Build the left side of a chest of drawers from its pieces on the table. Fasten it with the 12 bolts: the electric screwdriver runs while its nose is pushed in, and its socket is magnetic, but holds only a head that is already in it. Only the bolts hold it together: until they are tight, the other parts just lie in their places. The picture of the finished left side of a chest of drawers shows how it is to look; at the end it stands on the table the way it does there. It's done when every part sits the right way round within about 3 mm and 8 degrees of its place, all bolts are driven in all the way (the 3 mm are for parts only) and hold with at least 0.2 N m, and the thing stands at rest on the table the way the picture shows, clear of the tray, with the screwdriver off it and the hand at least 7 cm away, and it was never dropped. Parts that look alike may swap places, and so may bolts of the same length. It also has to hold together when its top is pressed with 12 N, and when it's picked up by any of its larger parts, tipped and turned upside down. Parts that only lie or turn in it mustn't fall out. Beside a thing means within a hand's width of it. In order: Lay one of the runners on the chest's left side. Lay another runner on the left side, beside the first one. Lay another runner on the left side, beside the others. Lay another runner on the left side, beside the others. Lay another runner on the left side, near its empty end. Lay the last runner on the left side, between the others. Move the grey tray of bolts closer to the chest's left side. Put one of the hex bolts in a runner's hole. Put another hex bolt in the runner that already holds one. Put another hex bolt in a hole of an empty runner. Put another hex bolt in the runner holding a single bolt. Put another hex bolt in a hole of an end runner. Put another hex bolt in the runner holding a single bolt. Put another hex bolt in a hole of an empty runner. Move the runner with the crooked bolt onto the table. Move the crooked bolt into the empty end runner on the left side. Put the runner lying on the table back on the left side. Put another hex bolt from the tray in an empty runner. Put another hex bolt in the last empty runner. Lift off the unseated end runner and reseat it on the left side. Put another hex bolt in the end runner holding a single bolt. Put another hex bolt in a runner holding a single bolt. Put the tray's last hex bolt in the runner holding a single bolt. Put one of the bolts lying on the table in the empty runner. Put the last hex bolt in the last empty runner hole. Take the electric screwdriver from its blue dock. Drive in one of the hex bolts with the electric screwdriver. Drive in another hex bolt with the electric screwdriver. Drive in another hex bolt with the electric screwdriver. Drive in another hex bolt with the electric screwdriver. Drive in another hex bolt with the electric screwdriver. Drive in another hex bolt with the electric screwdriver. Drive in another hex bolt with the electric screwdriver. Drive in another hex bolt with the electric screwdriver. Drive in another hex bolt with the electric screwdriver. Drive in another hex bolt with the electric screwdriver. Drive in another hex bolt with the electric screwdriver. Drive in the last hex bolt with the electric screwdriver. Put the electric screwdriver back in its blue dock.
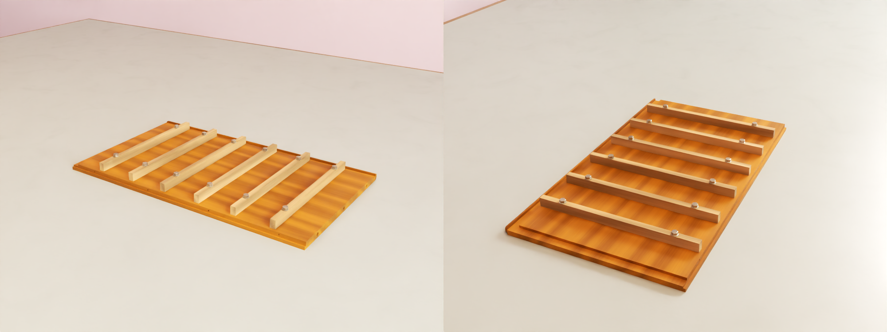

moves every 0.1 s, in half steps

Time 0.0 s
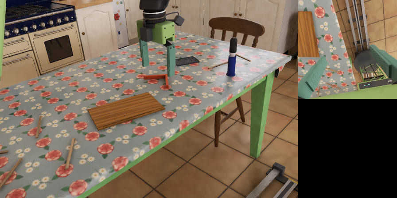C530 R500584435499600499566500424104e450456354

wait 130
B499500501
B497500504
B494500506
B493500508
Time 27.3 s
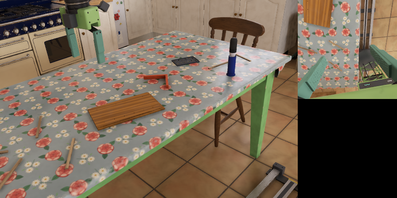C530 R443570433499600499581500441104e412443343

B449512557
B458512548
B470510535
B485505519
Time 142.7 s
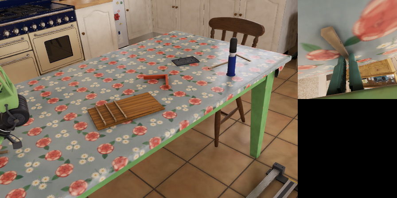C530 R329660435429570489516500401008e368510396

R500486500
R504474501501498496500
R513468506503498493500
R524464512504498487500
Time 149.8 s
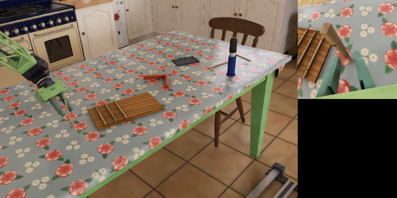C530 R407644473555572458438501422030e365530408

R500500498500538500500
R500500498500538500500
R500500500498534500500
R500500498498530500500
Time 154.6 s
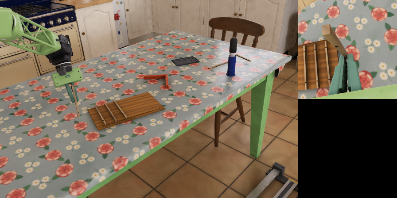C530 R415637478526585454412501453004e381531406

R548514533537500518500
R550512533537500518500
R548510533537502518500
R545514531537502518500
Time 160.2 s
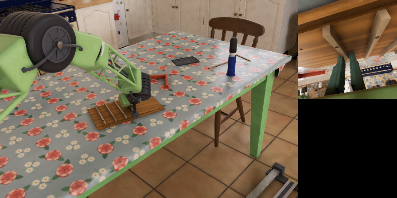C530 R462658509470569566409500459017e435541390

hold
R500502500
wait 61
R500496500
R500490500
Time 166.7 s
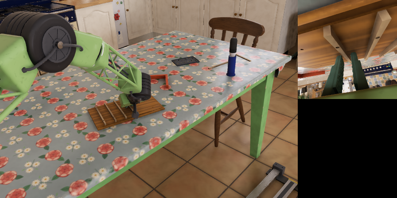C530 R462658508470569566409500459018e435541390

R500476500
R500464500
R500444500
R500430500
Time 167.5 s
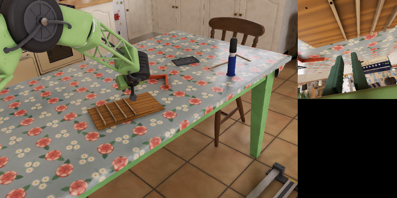C530 R462636508470569566409500459018e432527385

R498482502
hold
hold
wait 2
B501499500
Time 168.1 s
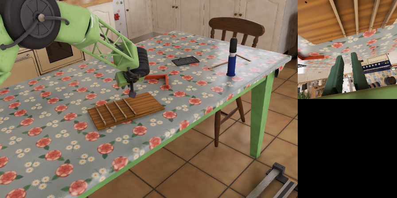C530 R462634508470569566409500459018e432526385

B503498500
B508495501
B513492502
B518489502
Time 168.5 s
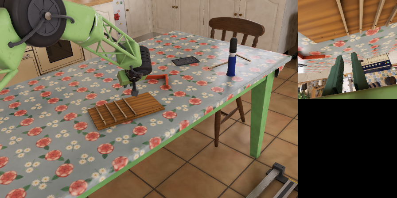C530 R464634511470569566409500458018e434526387

B523486503
B528483503
R500502500 B532481504
B536478504
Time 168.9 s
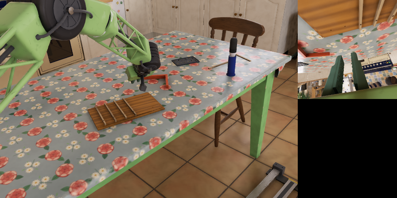C530 R471634521469569565409500458018e443526397

B539475505
B543473505
B547471505
B550468506
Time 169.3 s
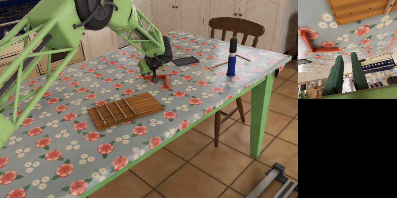C530 R485634538468569565410500456018e457526412

B552466507
B555465507
B557463507
B559461507
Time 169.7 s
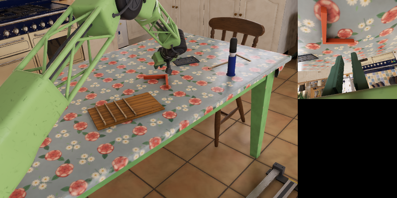C530 R501634559467569564411500454018e474526432

B560460507
B561458507
B562457508
B563457508
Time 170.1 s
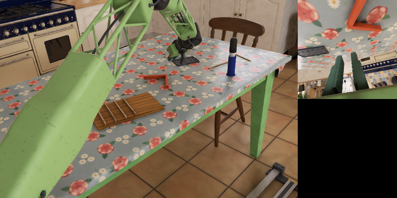C530 R516634579466569563412500452018e495526454

B562457508
B561456507
B561456507
B560457508
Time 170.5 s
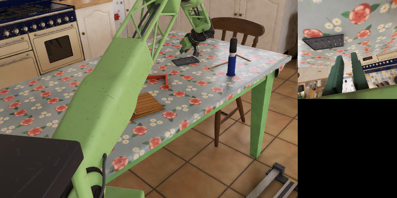C530 R534634602464569563413500451018e516526477

B558457508
B556458507
B554459506
B552460506
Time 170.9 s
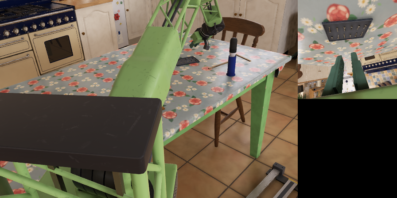C530 R551634624463569562414500449018e535526498

B549462507
B546464506
B543467506
B540469505
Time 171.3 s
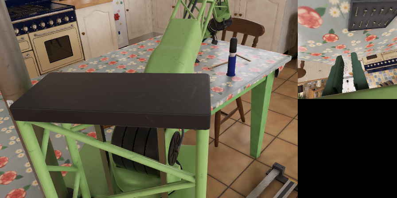C530 R565634642462569561415500447018e551526516

B536471505
B532474504
B528477503
B524481503
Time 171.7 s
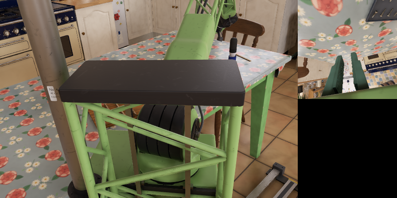C530 R576634656461569561416500446018e563526529

B520484503
B515487502
B511491501
B507495501
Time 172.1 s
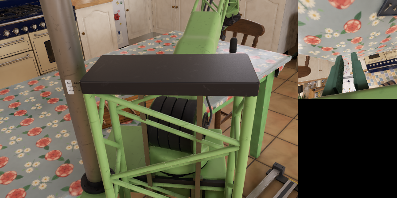C530 R580634662461569560416500445018e569526535

hold
hold
hold
hold
hold
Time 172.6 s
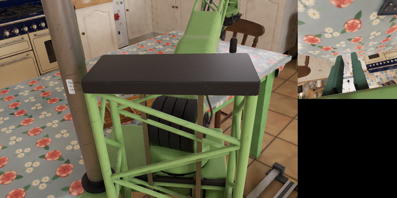C530 R580634662461569560416500445018e569526535

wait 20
R500500498500498500500
R501502492500494500500
R501504484500486500500
R502506475500480500500
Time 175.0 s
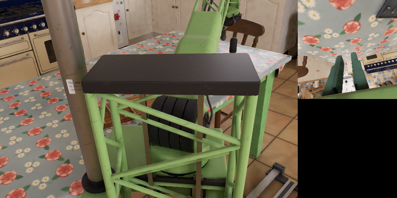C530 R580634660458569558419500441018e570526535

R503510465500472500500
R503512457500466500500
R505514453500464500500
R502512451498464500500
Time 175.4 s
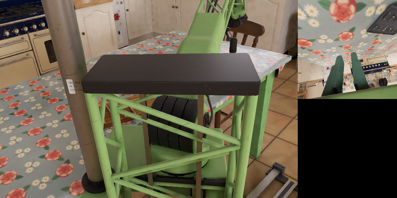C530 R581637652446570548434501425018e575529535

R502512451498462500500
R504514451500462500500
R504516451500462502500
R502512451498462502500
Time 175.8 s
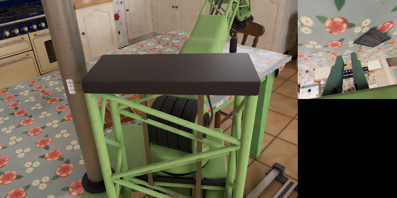C530 R582640641435570531457501410018e580533534

R502512451498462500500
R502512451500462500500
R505514453500462500500
R507516452498462500500
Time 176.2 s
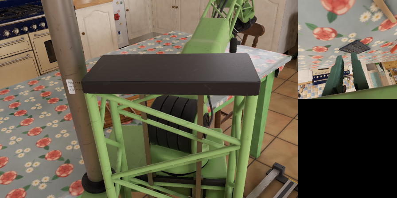C530 R583642632430570515480501402018e583538535

R507512452498462500500
R505512453500462500500
R503514453500462500500
R505514453500462500500
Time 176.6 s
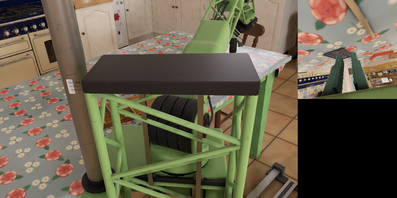C530 R584645620429570492511501401018e584543537

R505514453498462500500
R507514454498464500500
R505514457500466498500
R504512461500470498500
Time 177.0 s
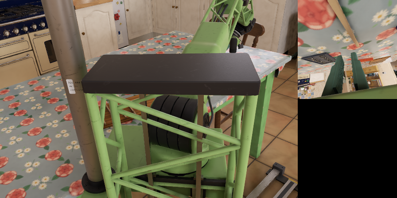C530 R586648612432570476534500406018e583545538

R501510469500476500500
R503508479500484500500
R502504488498492500500
R499500496
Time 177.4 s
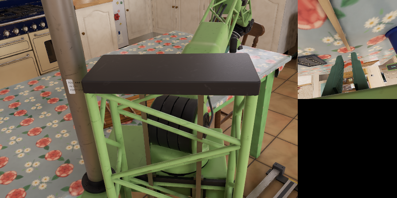C530 R586650606437570466547500412018e582546539

R500502500500498500500
hold
hold
hold
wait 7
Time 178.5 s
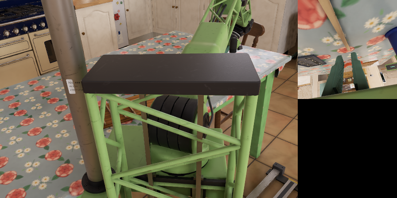C530 R586650606437570465549500413018e582546539

R500504500
R502512502
R502522502
R504532499500498500500
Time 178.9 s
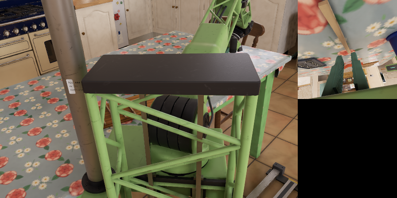C530 R587653606437570465549500413018e582548539

R504536499
R502532502500498500500
R500522500
R500514500
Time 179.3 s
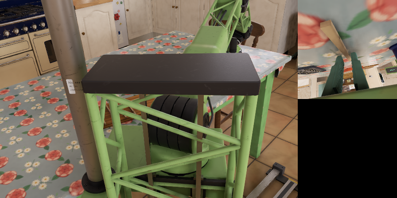C530 R587659606438570464550500413018e583553541

R500510500
R500506502
hold
R500502500
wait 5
R500502500500500500482
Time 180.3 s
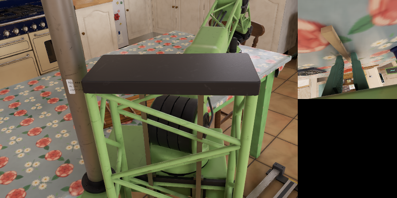C530 R587660606438570464550500413018e583554541

hold
hold
hold
hold
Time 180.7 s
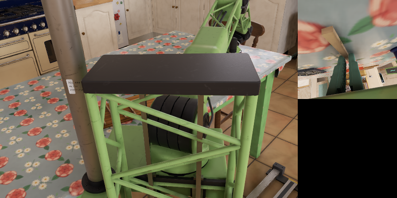C530 R587660606438570464550500413008e583554541

hold
hold
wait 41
R500494500
R500488500
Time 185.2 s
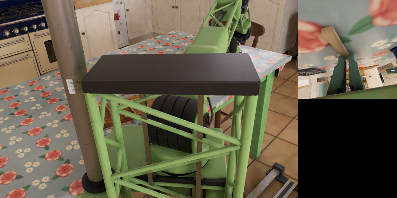C530 R587660606438570464550500413008e583554541

R500478500
R498468500
R498458500
R500454502
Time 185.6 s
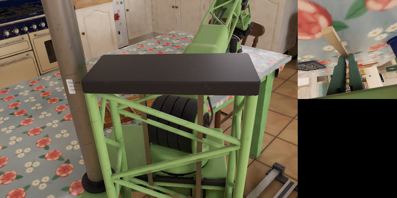C530 R587654606438570464550500413008e582549540

R502460502
R502470502
R500486500
hold
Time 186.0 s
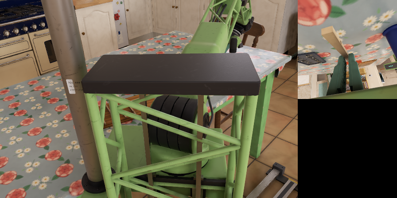C530 R587647606438570464550500413008e582545539

hold
R500500500
hold
B498501500
B492506501
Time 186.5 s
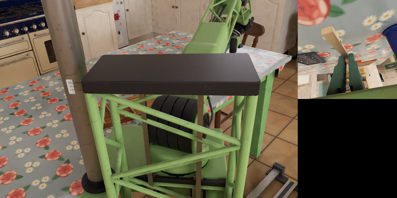C530 R587647606438570464550500413008e582545539

B483514501
B473523502
B464530503
B457536504
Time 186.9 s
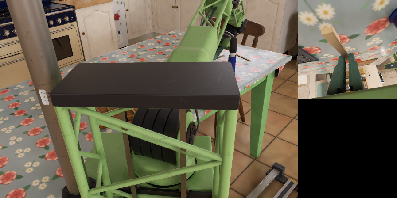C530 R573647596438570464550500414008e571546530

B453540504
B451541503
B452541503
B455539504
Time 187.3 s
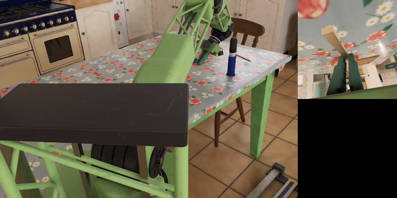C530 R550647579439570463551500414008e549545513

B459535504
B466530503
B474523502
B483514501
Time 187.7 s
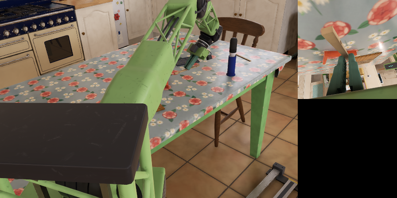C530 R534647568439570463552500415008e532545501

hold
hold
hold
hold
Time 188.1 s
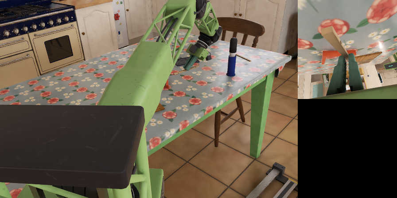C530 R534647567439570463552500415008e531546499

R500498500
hold
hold
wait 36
R500498500503500495500
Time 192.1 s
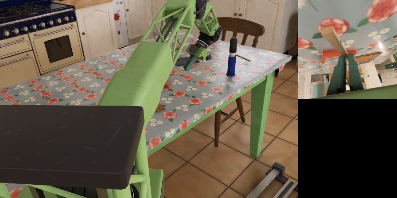C530 R534647567439570463552500415008e530545499

R502498500506500489500
R504494499511500482500
R506496499514500475500
R506494499517500469500
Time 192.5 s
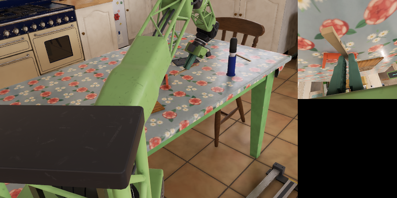C530 R535646567450581470552500414008e527536497

R506494499519502465500
R508492499521502464500
R510492500521500464500
R508492501521500464500
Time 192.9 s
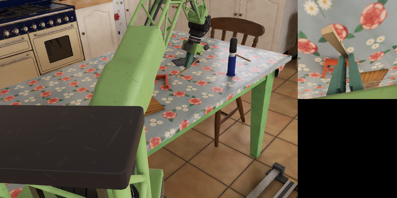C530 R537645567472594483551500414008e520520491

R506492501521500464500
R508492499521500466500
R508492501519502467500
R508492501519502465500
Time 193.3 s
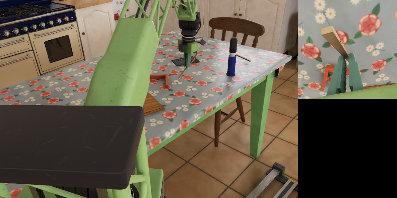C530 R538644567496600497550500413008e512507486

R508492499521500464500
R508490499521500464500
R506490499519502467500
R504490501516502471500
